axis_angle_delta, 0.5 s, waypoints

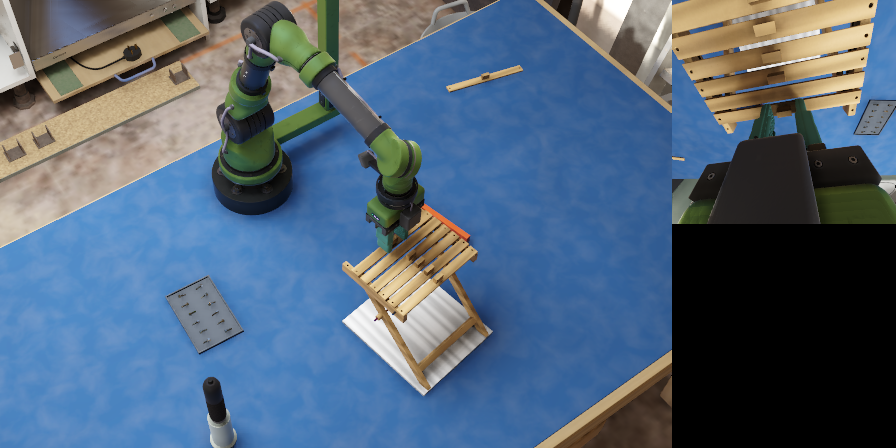R 399 62 219, 0 0 -100, 16 -99 0, 30. Camera 1139 -574 1605, -48 33 -81, 57 82 0

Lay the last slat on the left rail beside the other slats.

position: -0.3 1.4 2.6; rotation: 0.73 -0.68 0.10 0.6
